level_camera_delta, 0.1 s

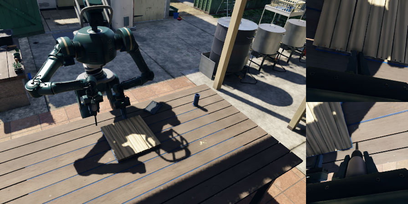R -308 908 1053, 1 100 -1, -87 0 -49, 34. L -138 1065 1190, 25 86 -45, -87 0 -48, 6. Base. Camera 1104, 4 61 79, 100 -6 0

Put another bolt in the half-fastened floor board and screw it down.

R500499500500500500490 L499499501500500500494 B500500500
